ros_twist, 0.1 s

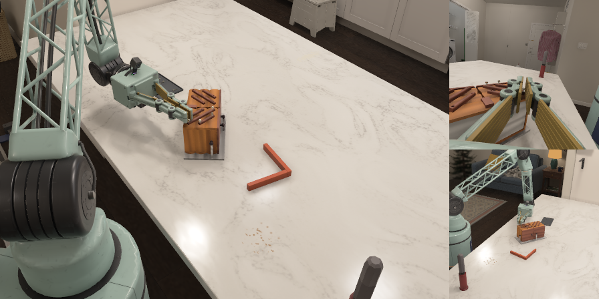R 513 -66 132, -45 -89 -2, -90 45 1, 6. Base. Camera -384 -426 822, 73 20 -65, 26 -97 0

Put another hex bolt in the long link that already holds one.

twist: {linear: {x: 0.000, y: 0.000, z: 0.000}, angular: {x: -0.04, y: 0.01, z: 0.00}}
gripper: {position: 0.014}
cmd_vel: {linear: {x: 0.000, y: 0.000}, angular: {z: 0.00}}
